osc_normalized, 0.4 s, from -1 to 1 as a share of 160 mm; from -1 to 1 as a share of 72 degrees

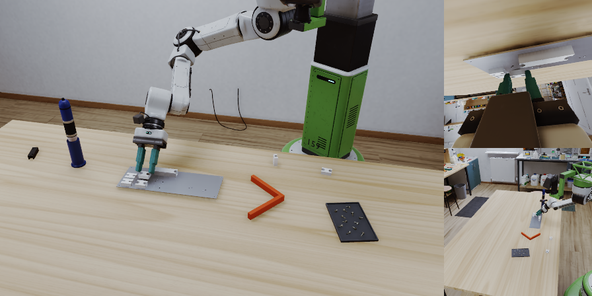R 820 -49 43, 56 44 -71, -62 79 0, 31. Base. Camera 1273 840 721, -55 -64 -53, -76 65 0

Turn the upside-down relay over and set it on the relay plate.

[0.004, 0.006, -0.058, 0.000, 0.000, 0.000, 0.56, 0.000, 0.000, 0.000]
